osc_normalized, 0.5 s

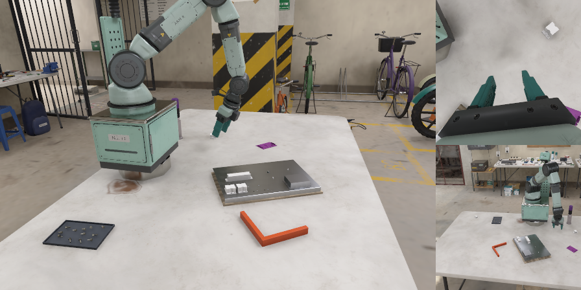R 243 211 856, -39 10 -92, 26 97 0, 57. Camera 550 -932 1271, -25 89 -37, 97 26 -2

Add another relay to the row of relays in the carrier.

[-0.242, 0.557, -0.105, -0.037, -0.328, 0.448, -0.04]
